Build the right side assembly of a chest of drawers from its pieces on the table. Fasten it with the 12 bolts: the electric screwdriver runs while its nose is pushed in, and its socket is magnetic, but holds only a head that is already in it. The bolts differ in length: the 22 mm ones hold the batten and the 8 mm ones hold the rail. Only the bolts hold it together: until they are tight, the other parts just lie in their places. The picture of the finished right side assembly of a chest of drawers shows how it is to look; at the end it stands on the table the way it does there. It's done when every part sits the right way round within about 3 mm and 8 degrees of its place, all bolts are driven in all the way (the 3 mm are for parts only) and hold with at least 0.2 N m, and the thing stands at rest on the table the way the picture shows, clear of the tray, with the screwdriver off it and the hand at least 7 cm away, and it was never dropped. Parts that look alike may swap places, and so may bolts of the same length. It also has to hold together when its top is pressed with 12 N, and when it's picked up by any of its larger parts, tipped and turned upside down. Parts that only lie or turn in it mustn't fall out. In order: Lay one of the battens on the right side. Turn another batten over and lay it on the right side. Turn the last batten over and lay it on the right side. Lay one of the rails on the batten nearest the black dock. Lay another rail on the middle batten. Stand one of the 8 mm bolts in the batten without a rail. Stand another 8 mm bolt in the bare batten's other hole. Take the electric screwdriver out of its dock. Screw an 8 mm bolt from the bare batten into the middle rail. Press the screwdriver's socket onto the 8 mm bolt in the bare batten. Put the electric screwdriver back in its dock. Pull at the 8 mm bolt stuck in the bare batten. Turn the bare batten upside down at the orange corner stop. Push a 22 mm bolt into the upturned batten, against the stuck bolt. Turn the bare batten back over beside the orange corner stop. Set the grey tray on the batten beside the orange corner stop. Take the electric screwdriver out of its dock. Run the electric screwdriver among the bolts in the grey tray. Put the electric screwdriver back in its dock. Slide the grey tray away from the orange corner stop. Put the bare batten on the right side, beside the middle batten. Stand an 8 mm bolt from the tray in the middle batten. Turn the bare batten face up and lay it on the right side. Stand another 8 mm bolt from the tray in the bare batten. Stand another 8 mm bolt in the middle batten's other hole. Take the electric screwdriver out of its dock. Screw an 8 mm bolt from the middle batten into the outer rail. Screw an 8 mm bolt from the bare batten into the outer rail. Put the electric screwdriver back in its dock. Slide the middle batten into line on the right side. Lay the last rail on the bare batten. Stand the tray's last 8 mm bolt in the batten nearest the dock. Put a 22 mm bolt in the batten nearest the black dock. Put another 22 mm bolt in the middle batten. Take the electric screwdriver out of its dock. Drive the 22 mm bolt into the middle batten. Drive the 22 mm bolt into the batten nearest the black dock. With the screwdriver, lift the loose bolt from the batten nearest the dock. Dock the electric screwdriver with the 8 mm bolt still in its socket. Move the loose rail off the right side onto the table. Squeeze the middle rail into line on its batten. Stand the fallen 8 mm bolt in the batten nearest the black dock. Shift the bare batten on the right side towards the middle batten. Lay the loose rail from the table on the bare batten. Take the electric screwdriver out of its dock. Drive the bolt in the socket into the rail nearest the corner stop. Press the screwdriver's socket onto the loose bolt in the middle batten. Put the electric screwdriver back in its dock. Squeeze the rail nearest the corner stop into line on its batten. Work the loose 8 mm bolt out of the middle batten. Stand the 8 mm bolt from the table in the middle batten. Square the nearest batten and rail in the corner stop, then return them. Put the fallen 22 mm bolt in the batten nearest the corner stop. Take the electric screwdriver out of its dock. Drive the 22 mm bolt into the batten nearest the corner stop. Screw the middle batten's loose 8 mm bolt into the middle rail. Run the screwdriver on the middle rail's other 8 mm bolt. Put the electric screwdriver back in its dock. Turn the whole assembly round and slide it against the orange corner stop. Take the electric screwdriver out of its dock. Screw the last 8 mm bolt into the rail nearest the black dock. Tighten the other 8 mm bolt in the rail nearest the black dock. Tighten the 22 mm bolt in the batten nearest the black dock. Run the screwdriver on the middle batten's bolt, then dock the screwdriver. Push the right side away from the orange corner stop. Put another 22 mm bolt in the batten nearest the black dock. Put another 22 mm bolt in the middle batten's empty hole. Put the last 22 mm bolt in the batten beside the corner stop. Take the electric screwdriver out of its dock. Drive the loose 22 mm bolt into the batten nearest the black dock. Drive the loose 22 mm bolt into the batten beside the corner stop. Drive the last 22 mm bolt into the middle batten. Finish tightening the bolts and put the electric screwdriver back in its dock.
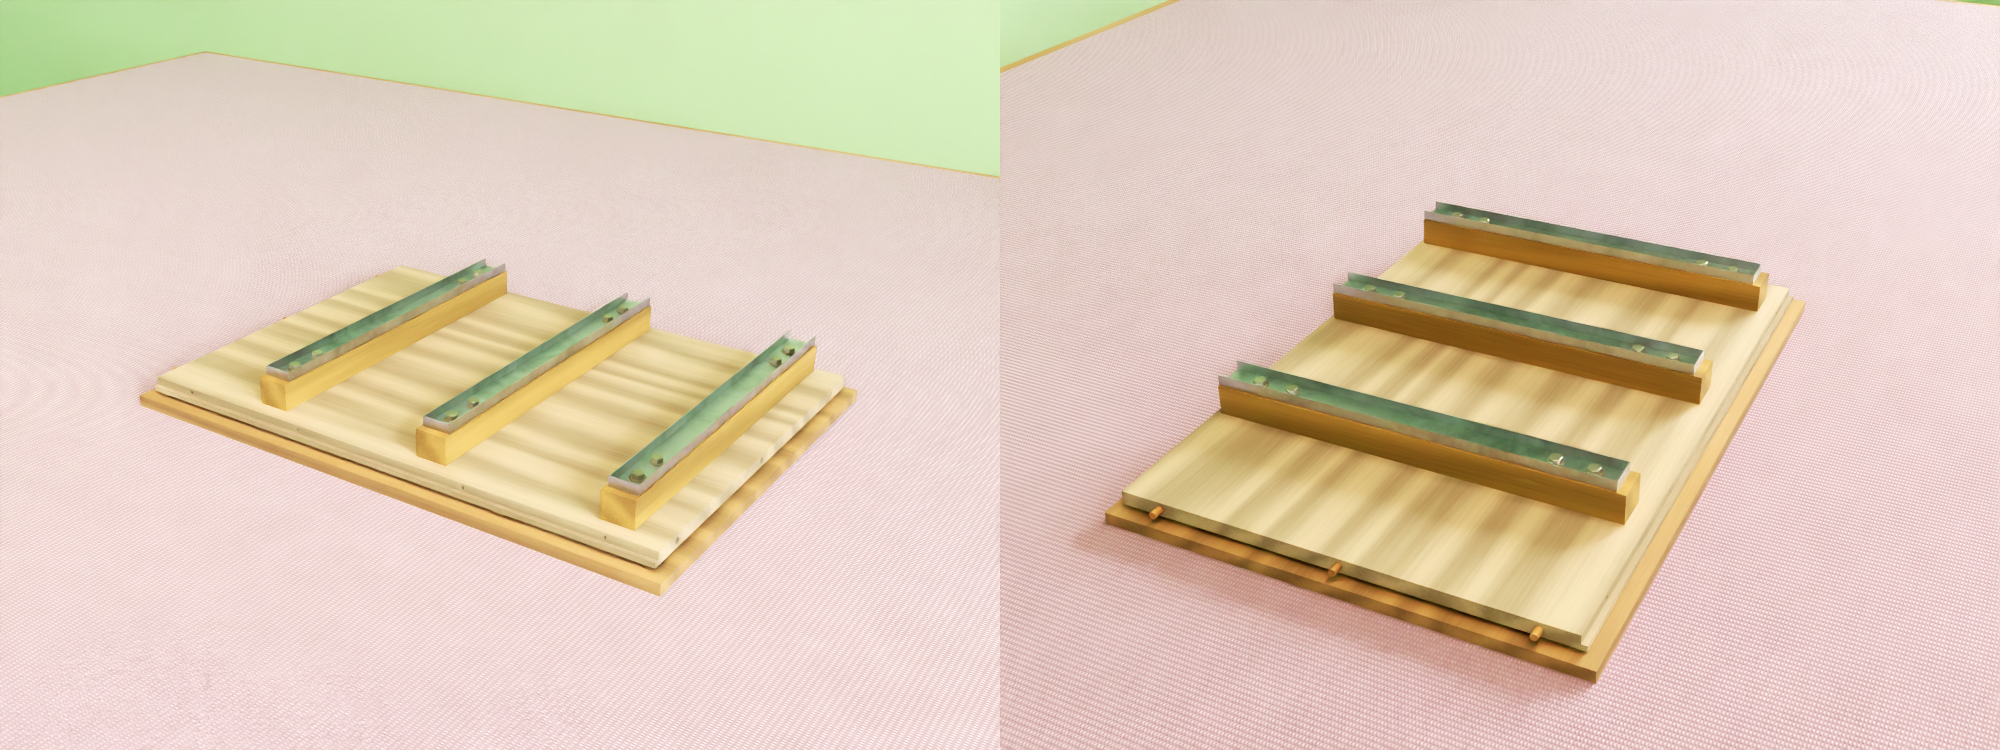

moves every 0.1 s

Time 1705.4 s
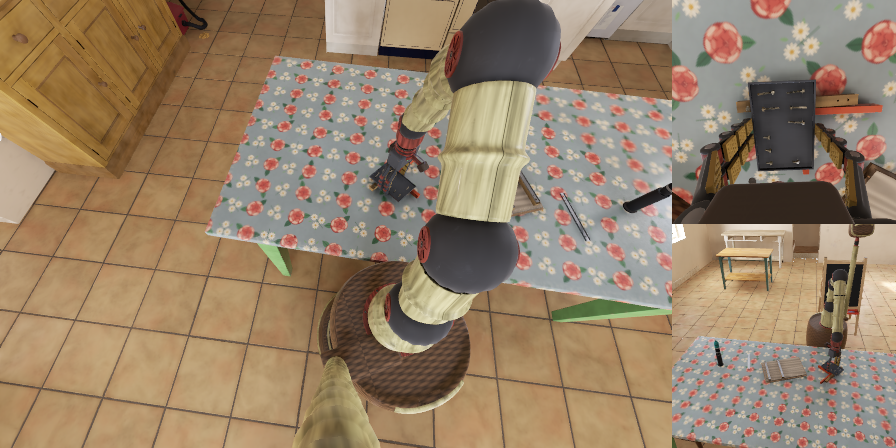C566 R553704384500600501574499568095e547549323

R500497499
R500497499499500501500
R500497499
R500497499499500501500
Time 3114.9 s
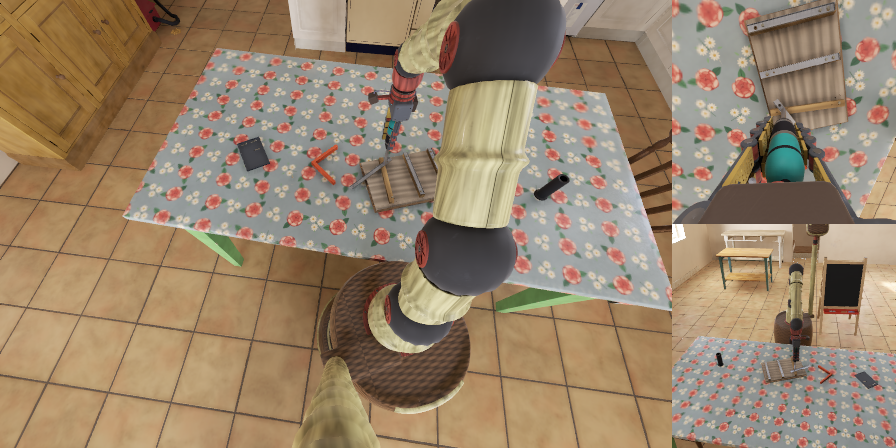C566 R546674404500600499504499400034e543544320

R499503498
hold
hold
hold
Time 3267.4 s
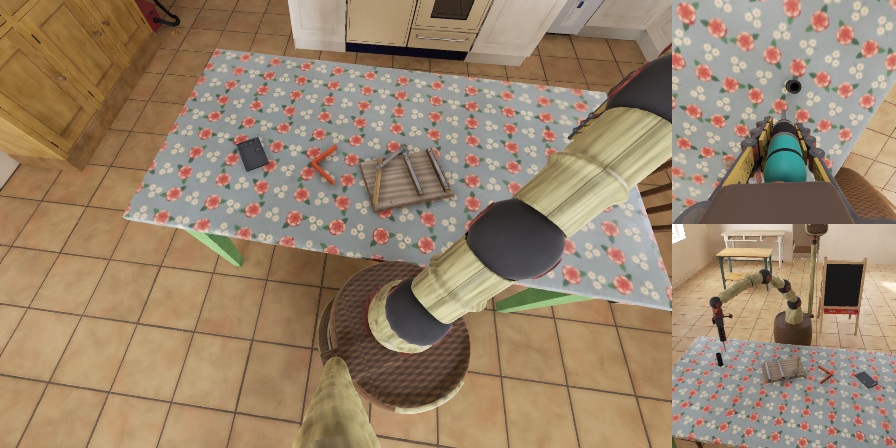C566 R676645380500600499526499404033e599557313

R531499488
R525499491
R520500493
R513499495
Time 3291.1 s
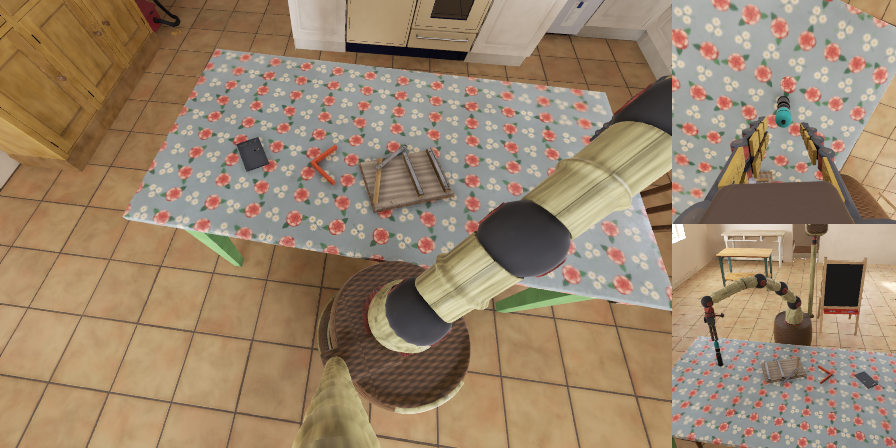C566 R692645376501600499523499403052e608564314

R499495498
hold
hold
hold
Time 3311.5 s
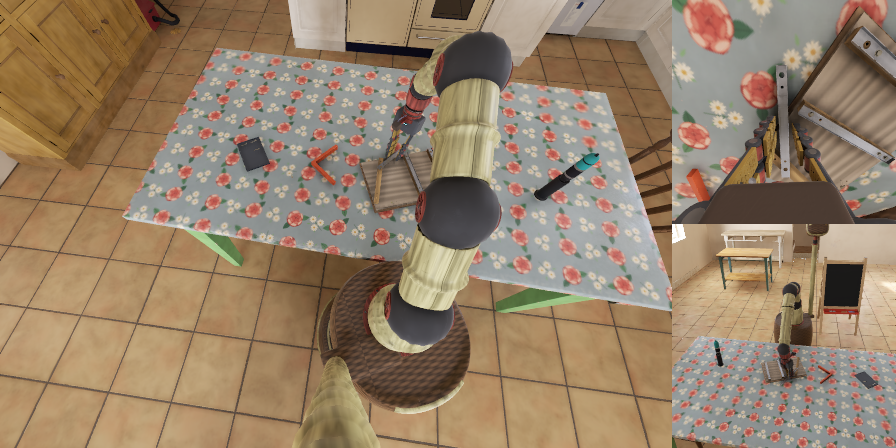C567 R558707416487598486573500432026e554571346

hold
hold
hold
hold
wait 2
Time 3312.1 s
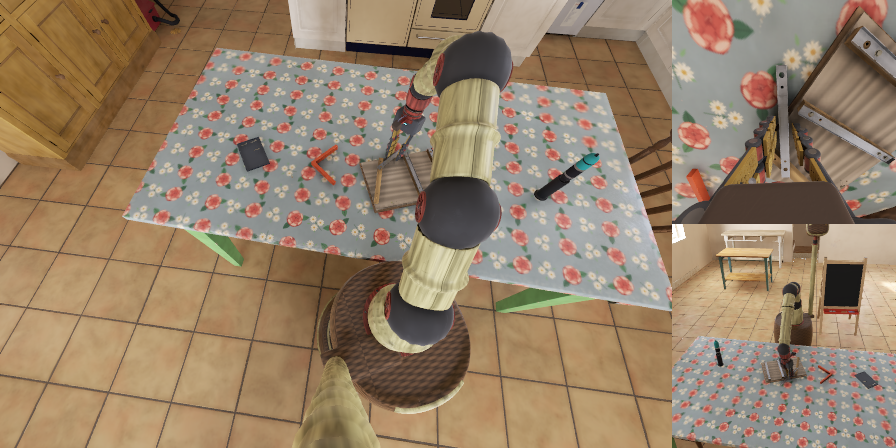C567 R558707416487598486573500432026e554571346

hold
hold
hold
hold
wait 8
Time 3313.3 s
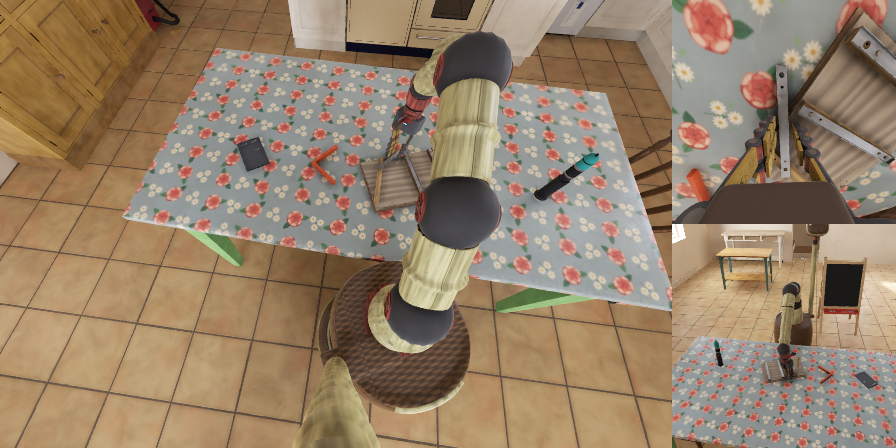C567 R558707416487598486573500432026e554571346

hold
hold
hold
hold
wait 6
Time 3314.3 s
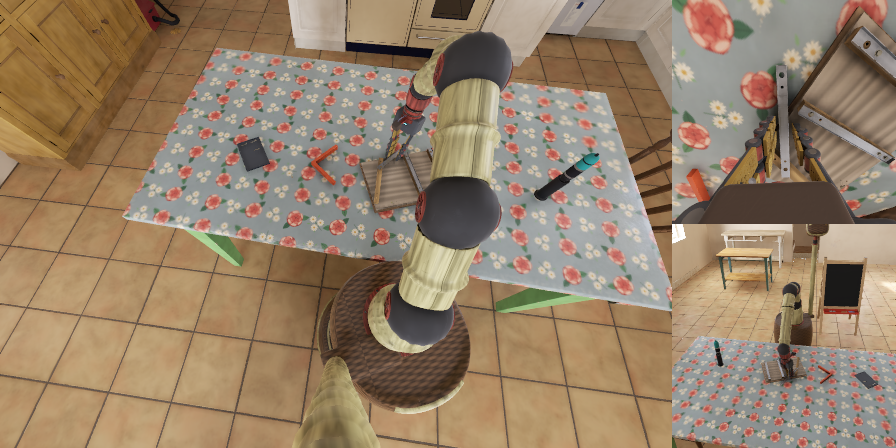C567 R558707416487598486573500432026e554571346

hold
hold
hold
hold
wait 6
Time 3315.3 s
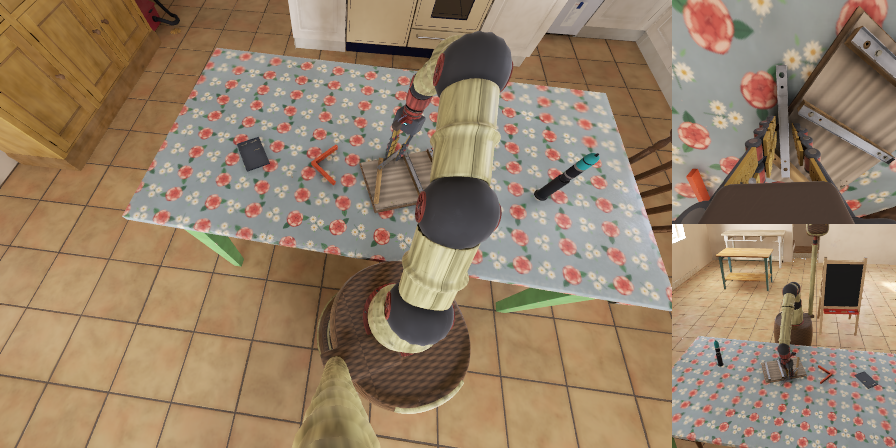C567 R558707416487598486573500432026e554571346

hold
hold
hold
hold
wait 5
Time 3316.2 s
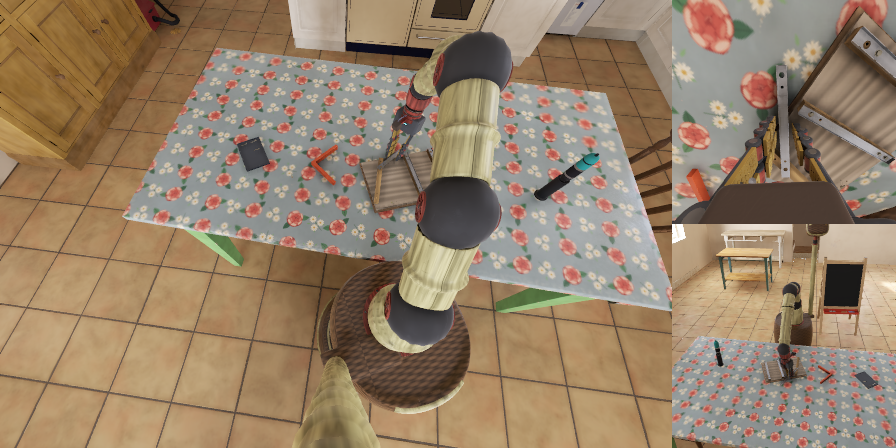C567 R558707416487598486573500432026e554571346

hold
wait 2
R499498499500500500474
hold
hold
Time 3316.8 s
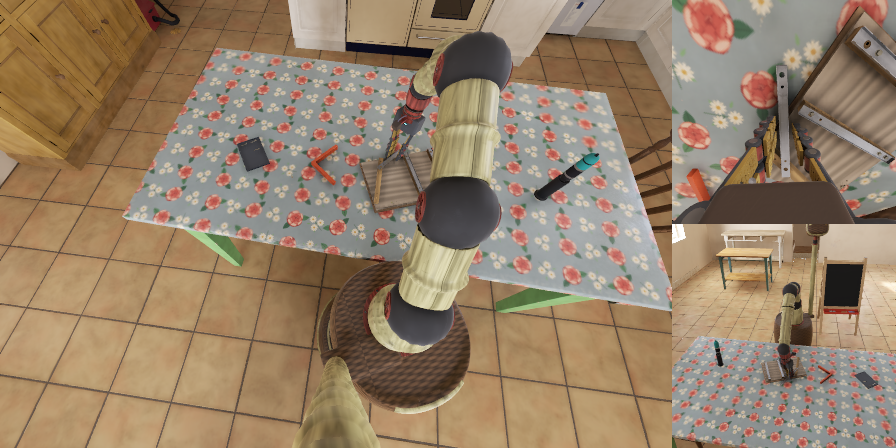C567 R558707416487598486573500432025e554571346

hold
hold
hold
hold
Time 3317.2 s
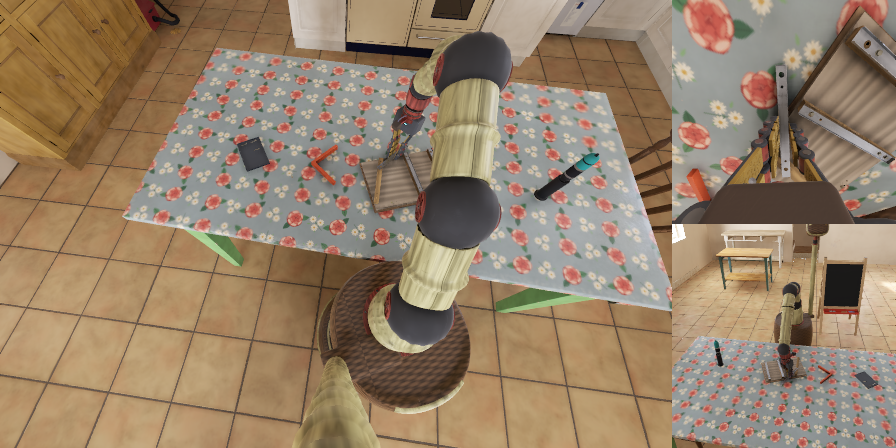C567 R558707416487598486573500432014e554571346

hold
hold
hold
hold
hold
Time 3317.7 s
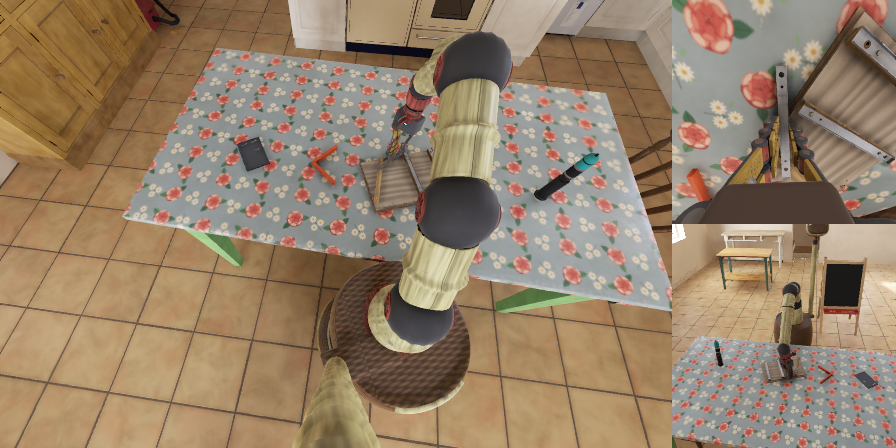C567 R558707416487598486573500432014e554571346

hold
hold
hold
R500496499
R500494499
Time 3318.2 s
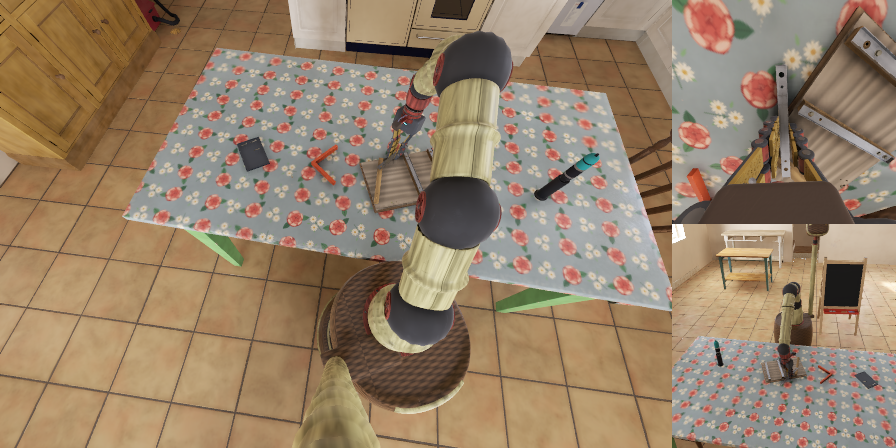C567 R558706416487598486573500432014e554571346

R500491498
R499488498
R498483500500501500500
R496480502501503499500
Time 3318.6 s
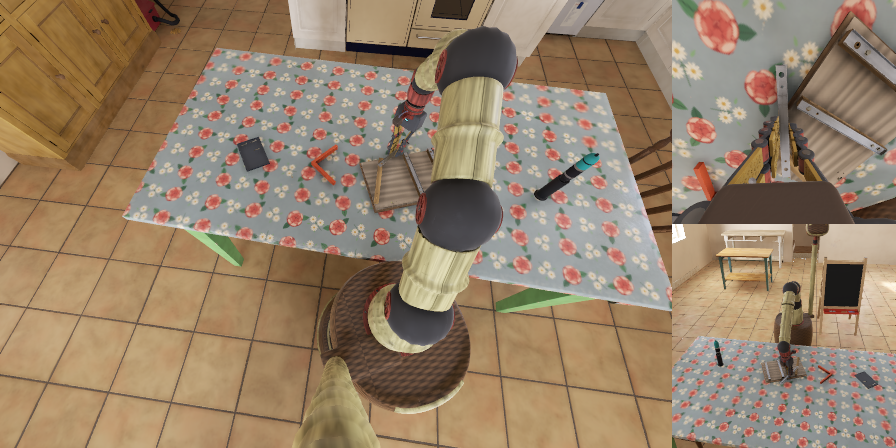C567 R557701416487598486572500431014e554569345

R492481506502507498500
R487484512503512496500
R481490519504518494500
R478495523506521493500
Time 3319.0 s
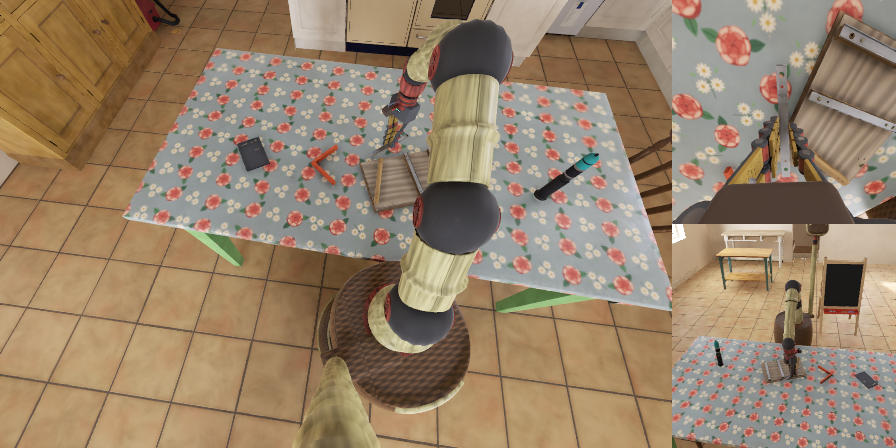C566 R552696422490599492560500420014e550565343

R478500523505521492500
R482503519504519493500
R487509514503514495500
R492512509503509497500
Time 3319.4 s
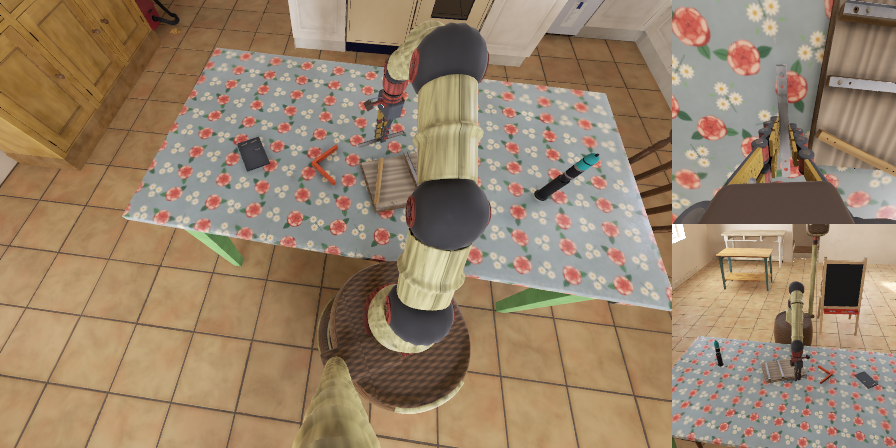C567 R545698430499600499536500407014e544568345

R496515503
R498516500
R499514499
R499511500
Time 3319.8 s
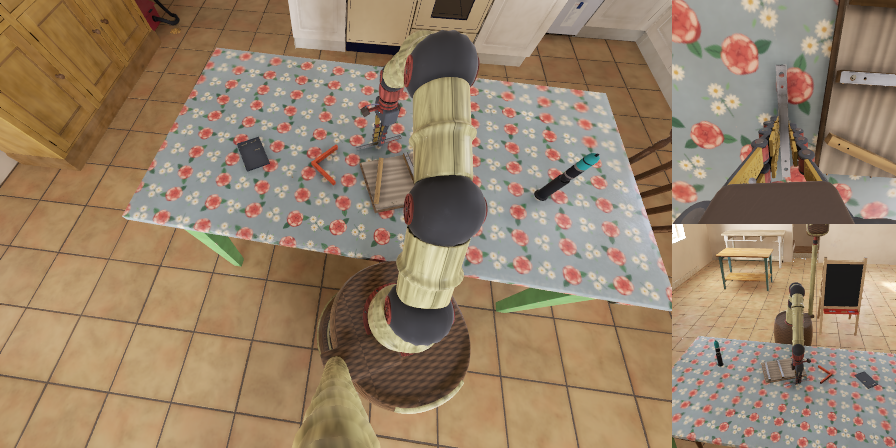C567 R544706431500600501533501406014e542572348

R500507499
R500503499
hold
hold
hold
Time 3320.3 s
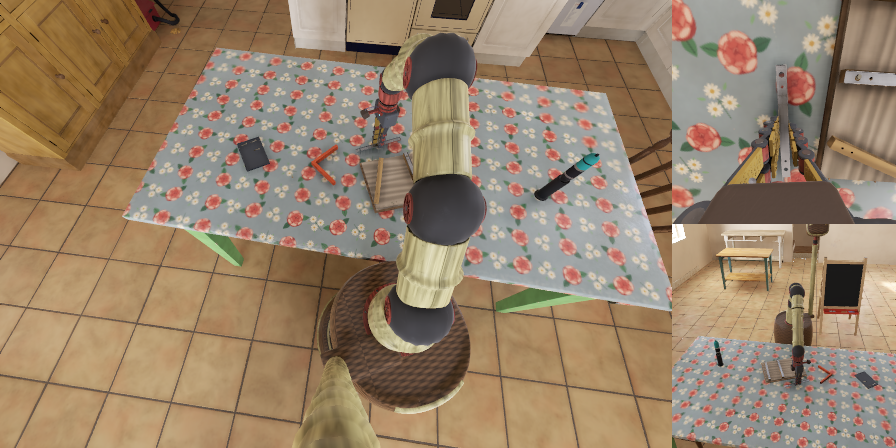C567 R544708431500600501533501406014e543573349

hold
hold
hold
hold
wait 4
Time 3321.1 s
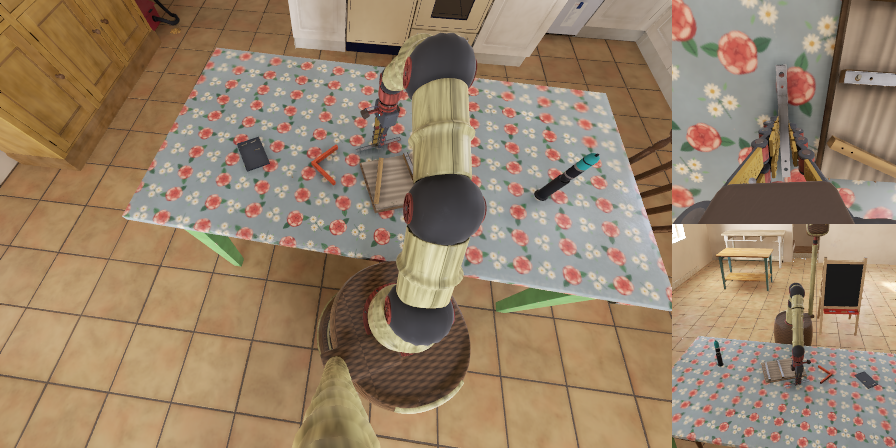C567 R544708432500600501533501406014e543573349

hold
hold
hold
hold
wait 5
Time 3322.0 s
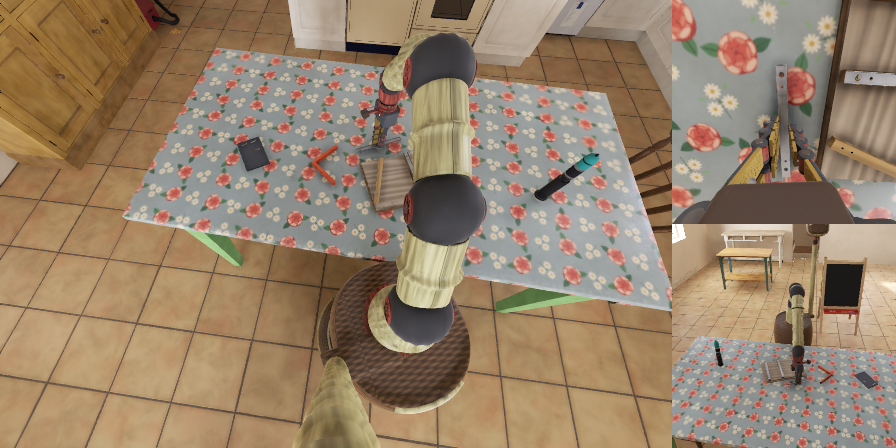C567 R544708432500600501533501406014e543573349

hold
hold
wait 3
R499499499
R500499499
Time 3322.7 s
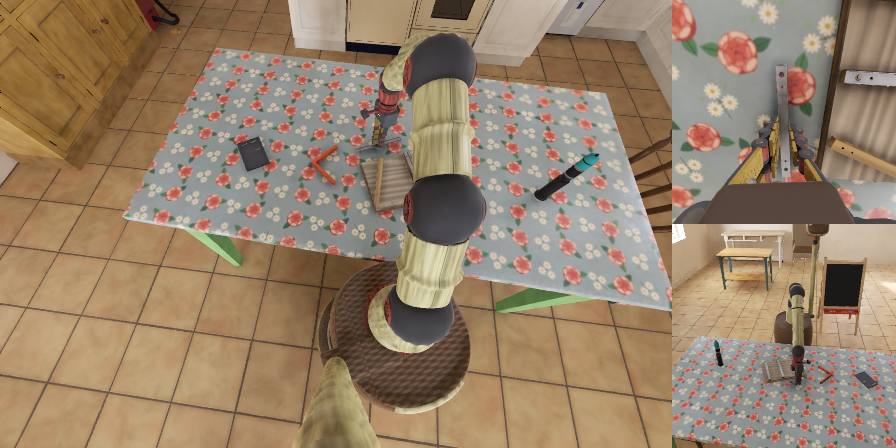C567 R544708432500600501533501406014e542573349

R500500498
R500500498
R500501498
R500501499
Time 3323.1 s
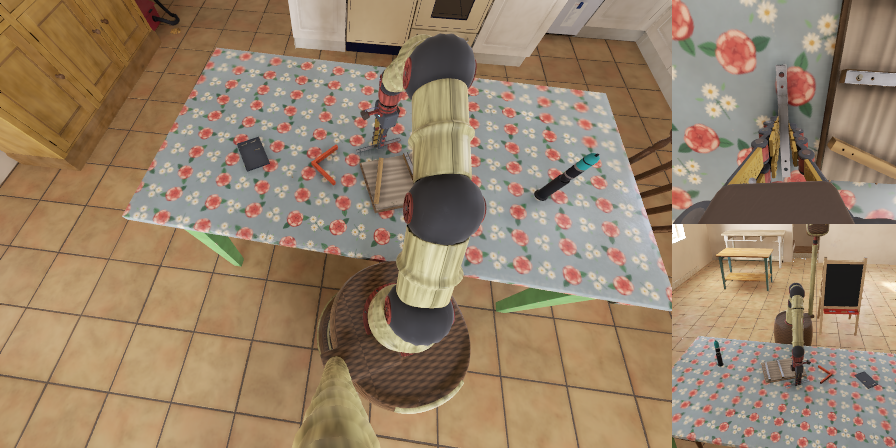C567 R544709431500600501533501406014e543574349

R499502499
hold
R499500498
hold
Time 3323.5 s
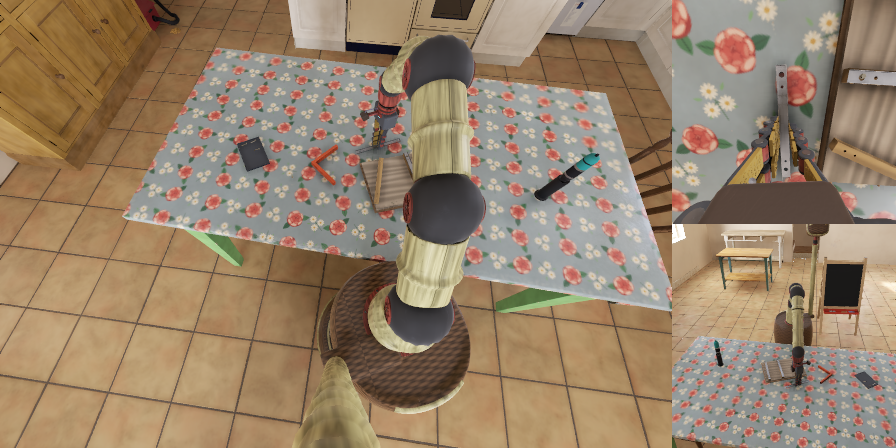C567 R544710431500600501533501406014e543574349

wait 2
R500498499
hold
R500499499
R500500499
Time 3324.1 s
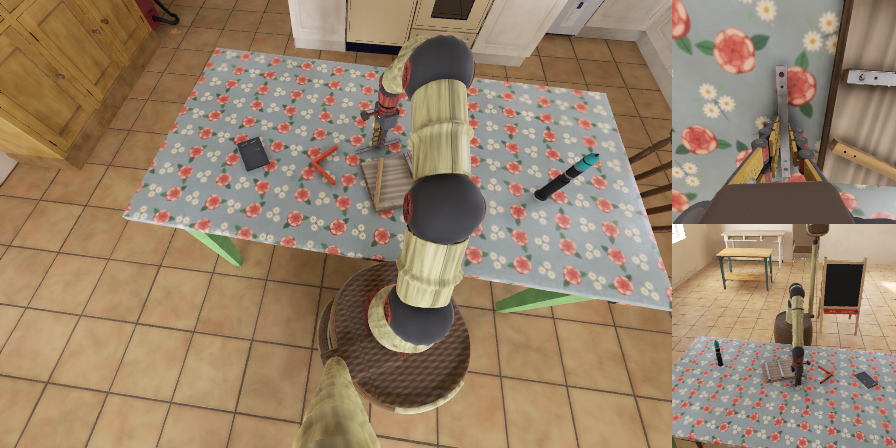C567 R544710431500600501533501406014e543574350

R500501499
hold
R499500498
R499501498
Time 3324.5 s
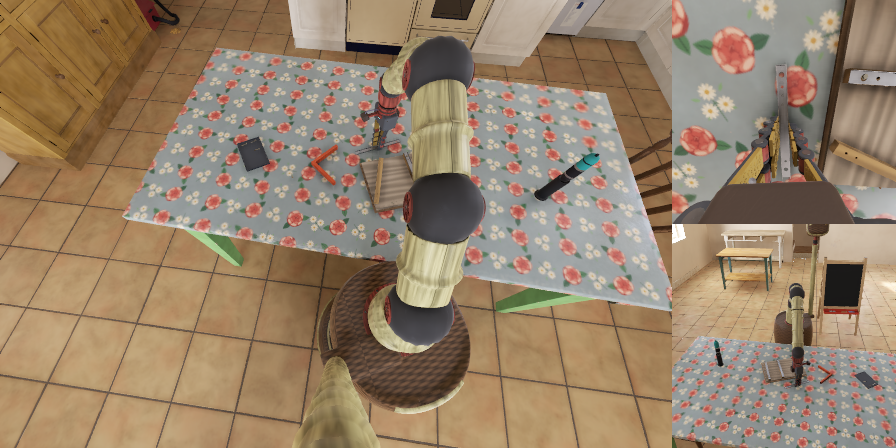C567 R544711431500600501533501406014e543575350

R500501498500501499500
R500498499500500499500
hold
hold
hold
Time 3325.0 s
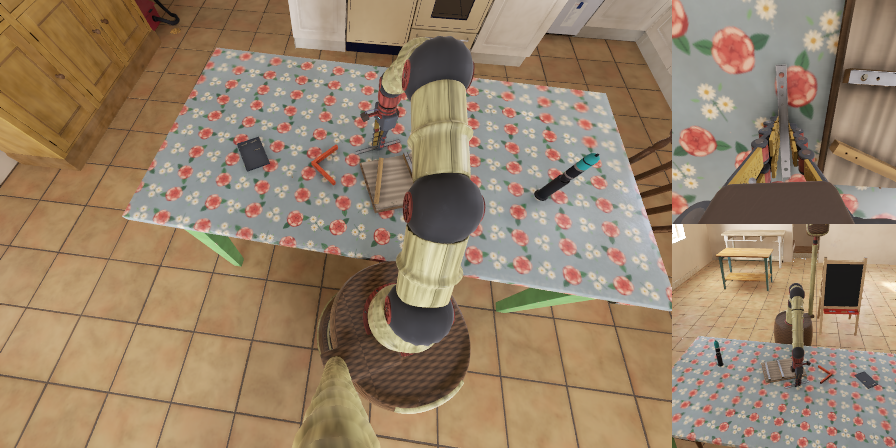C567 R544711431500600500533500406014e543575350

hold
hold
R499498498500500500514
R499498498500500500512
hold
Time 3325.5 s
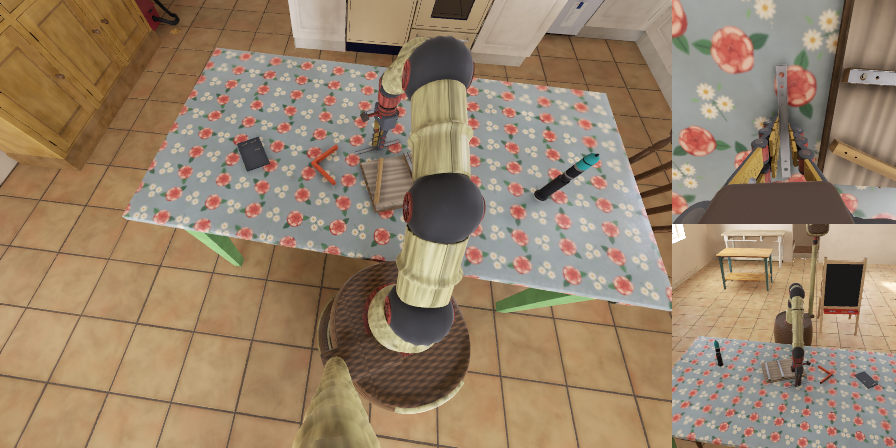C567 R544711431500600500533500405014e543575350

hold
R500498499
hold
hold
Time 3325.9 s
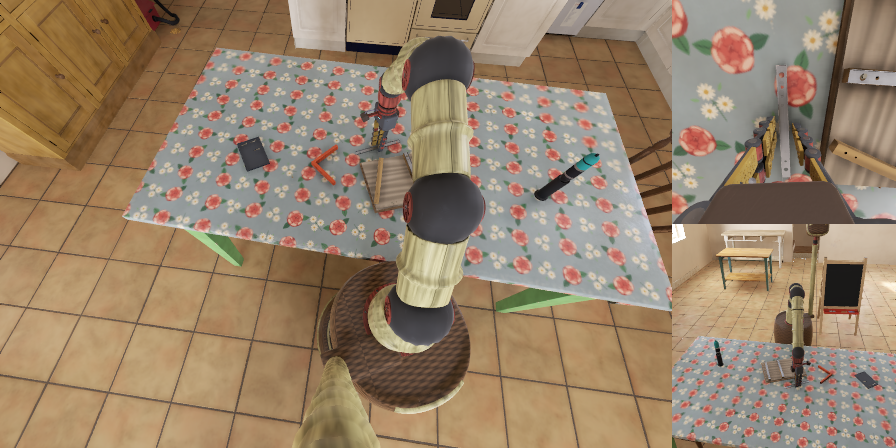C567 R544711431500600500533500405026e543575350

hold
hold
hold
hold
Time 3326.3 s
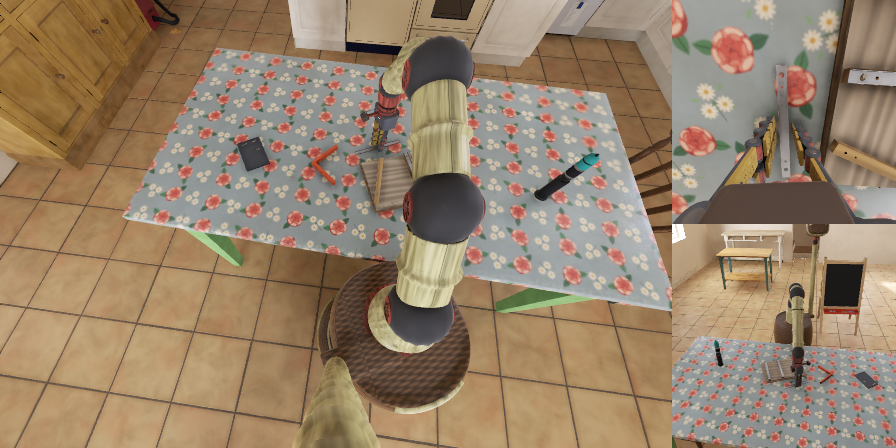C567 R544711431500600500533500405026e543575350

hold
hold
hold
hold
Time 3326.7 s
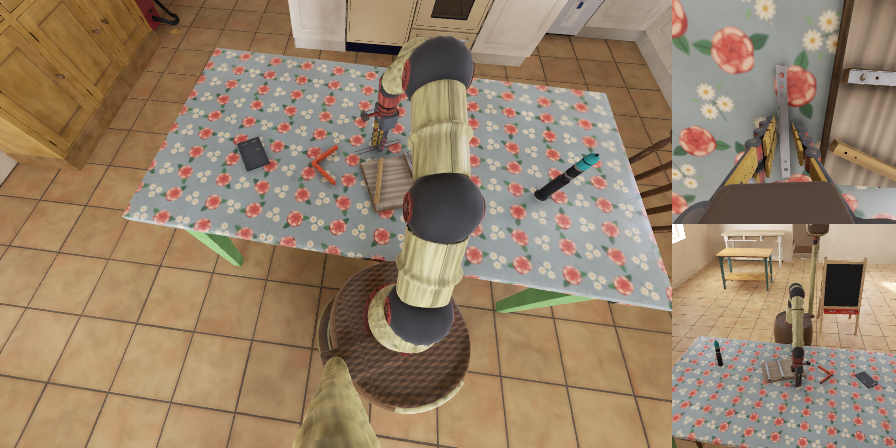C567 R544711431500600500533500405026e543575350

hold
hold
hold
hold
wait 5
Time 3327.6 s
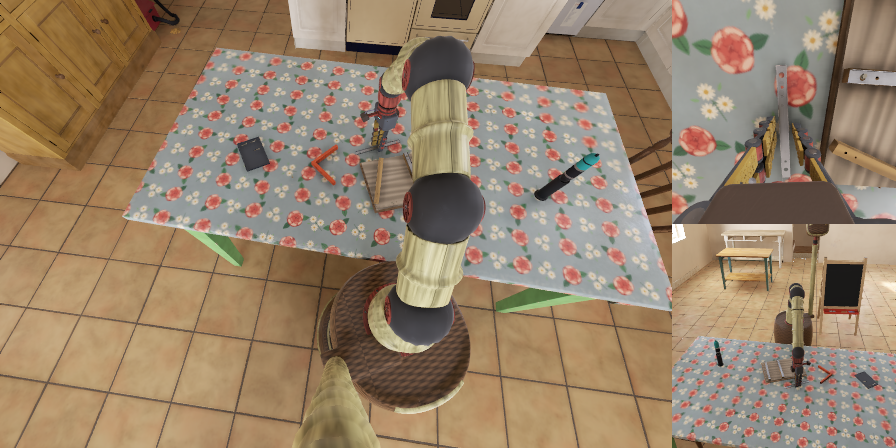C567 R544711431500600500533500405026e543575350

hold
hold
hold
hold
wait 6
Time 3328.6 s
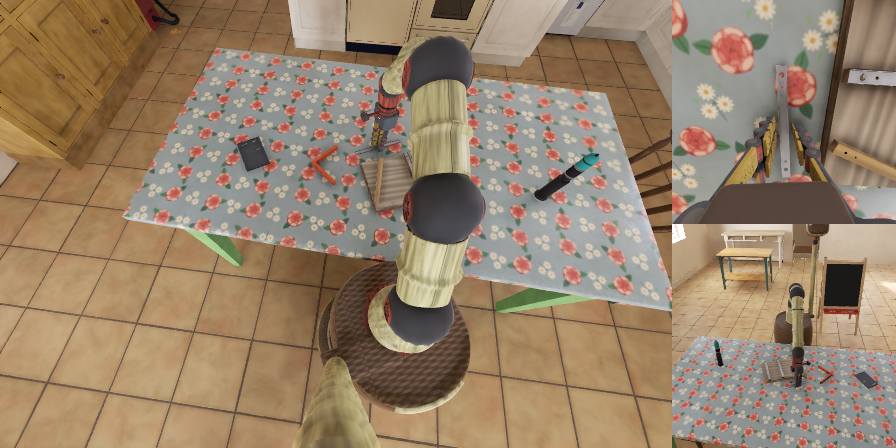C567 R544711431500600500533500405026e543575350

hold
hold
hold
hold
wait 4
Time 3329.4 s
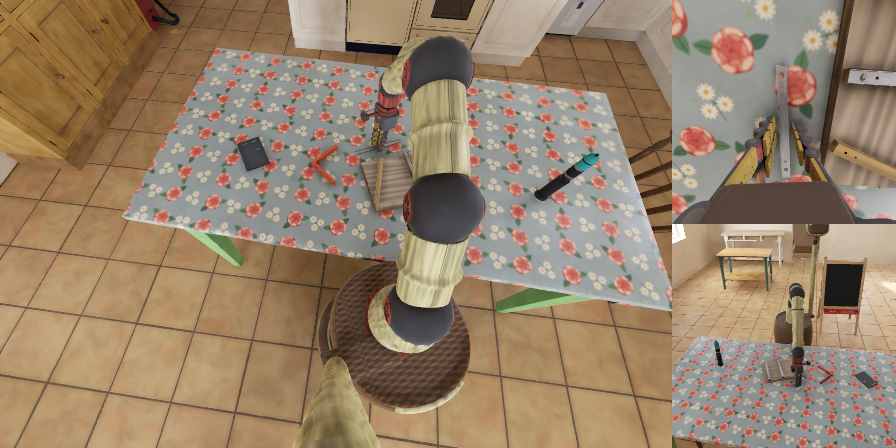C567 R544711431500600500533500405026e543575350

hold
hold
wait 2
R500496499
R499493499
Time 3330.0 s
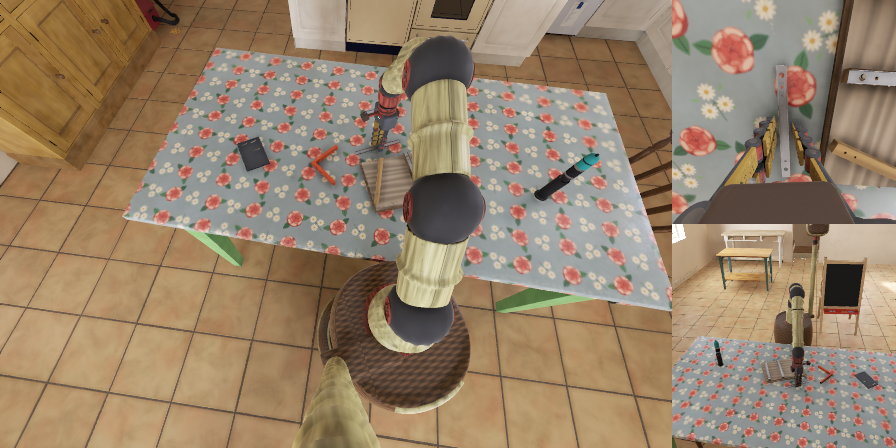C567 R544711431500600500533500405026e543575350

R499488499
R500482499
R501476499501499500500
R503473498501497500500
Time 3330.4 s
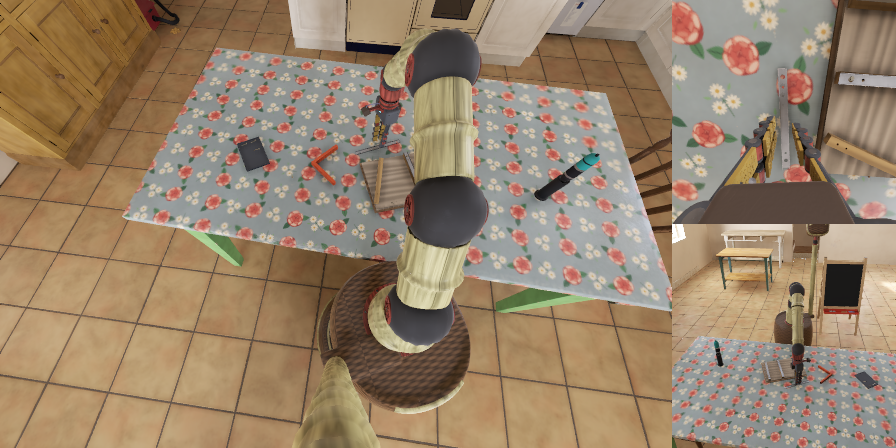C567 R544705431500600501533501406026e543571347

R505475494501492500508
R509479492501486500500
R513485490502479501500
R518490487503473502500
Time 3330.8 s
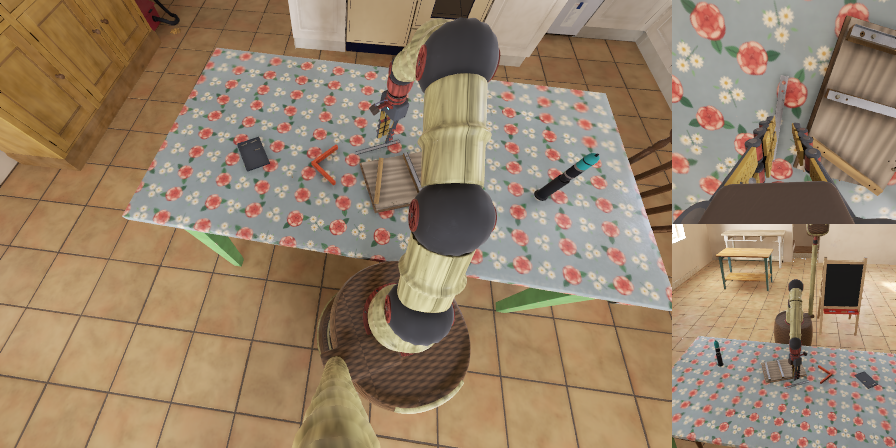C567 R549696428499600504556504417027e545564342

R521494485503469503500
R522495485503467503500
R522496485502466503500
R522496485502466503500
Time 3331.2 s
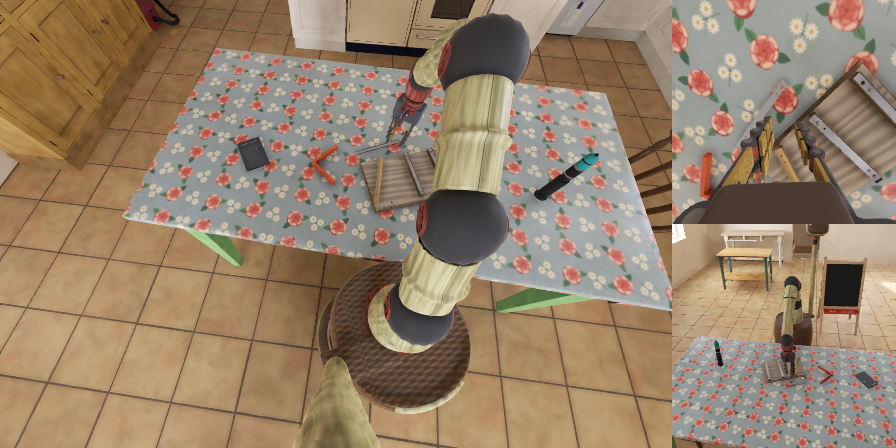C566 R558694423492600506588510453034e551561337

R522496484502466504500
R522496484501466504500
R521497485500468504500
R518500487500471503500
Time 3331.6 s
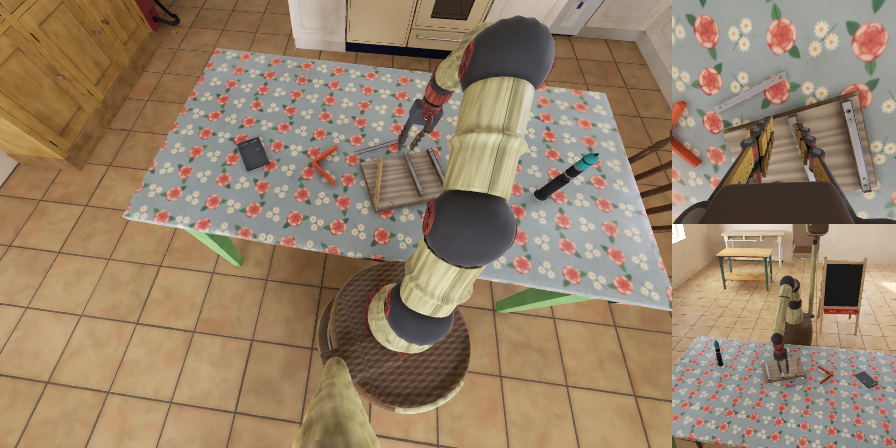C566 R567694417484599501599516499034e558560336

R514503489500476503500
R509505492500482502500
R506506495500489501500
R503506497500495500500
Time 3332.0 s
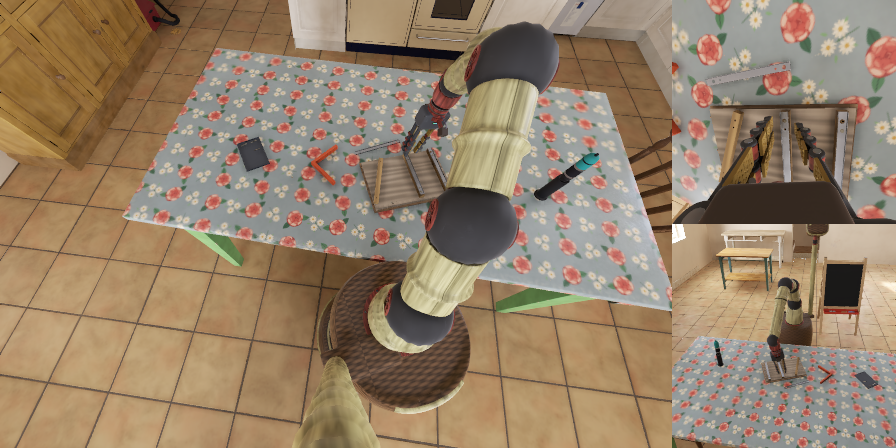C566 R571697414482598497596518522034e562563337

R501504498
R499502498
hold
hold
hold
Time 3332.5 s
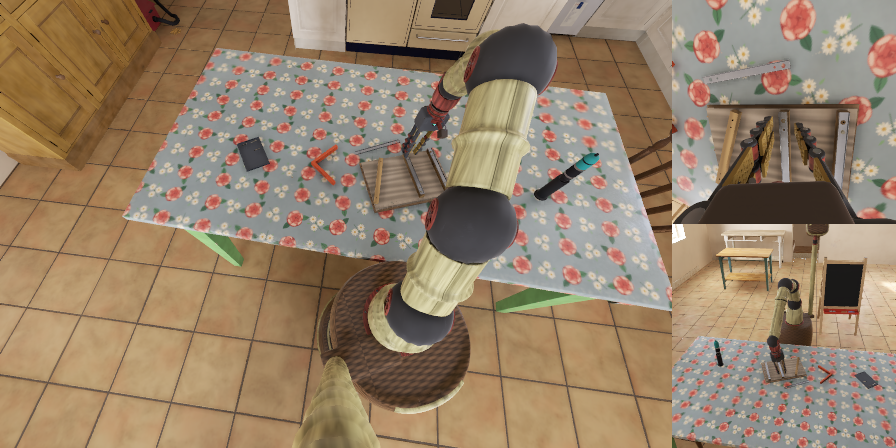C566 R571698414482598497596518522034e562564337

hold
hold
hold
hold
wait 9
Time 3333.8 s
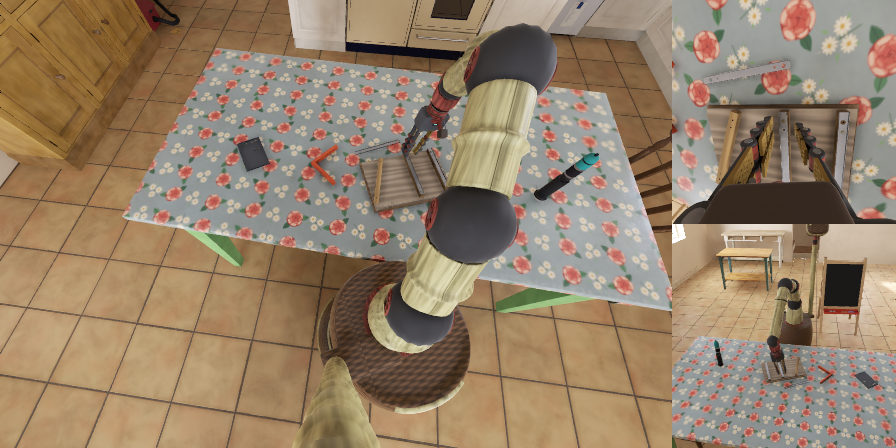C566 R571698414482598497596518522034e562564337

hold
hold
hold
hold
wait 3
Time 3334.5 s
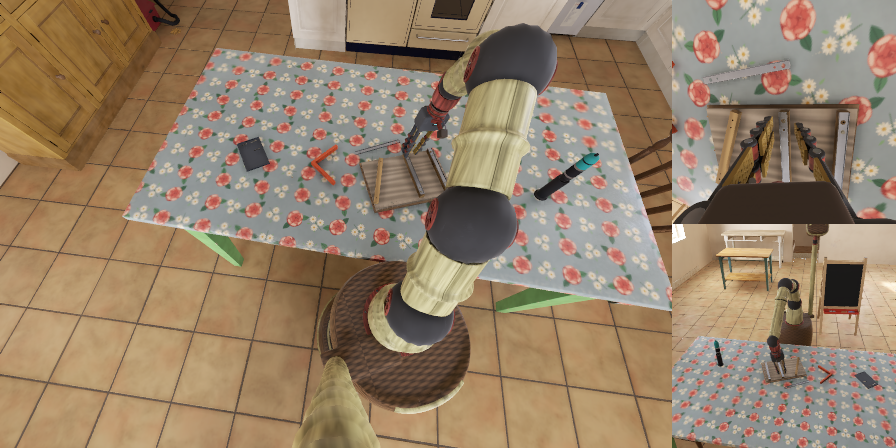C566 R571698414482598497596518522034e562564337

hold
hold
hold
hold
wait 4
